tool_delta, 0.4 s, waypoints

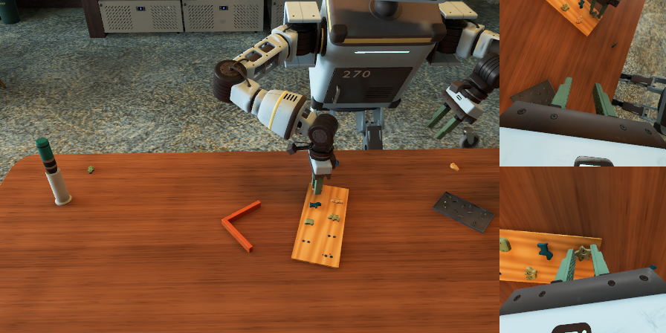R 202 870 984, 0 100 0, -6 0 100, 29. L 523 678 1009, -50 86 -1, -17 -9 98, 40. Base. Camera 893, 0 63 78, 100 0 0

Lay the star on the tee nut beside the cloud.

R500500505500500500493 L500500500
